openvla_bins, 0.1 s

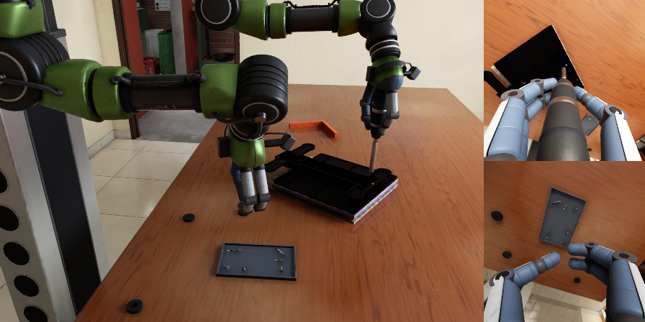R 8 78 709, 1 91 42, 32 40 -86, 9, tips 0 -14 130, 12 13 131, -12 13 131. L 304 -80 903, -1 91 42, 23 41 -88, 20, tips 0 19 145, 12 -19 146, -12 -16 145. Base. Camera 511, -2 -91 -42

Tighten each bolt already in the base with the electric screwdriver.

128 128 128 128 128 128 19 128 128 128 128 128 128 128 128 128 129 132 129 128 128 128 10 128 128 128 128 128 128 128 128 128 128 128 128
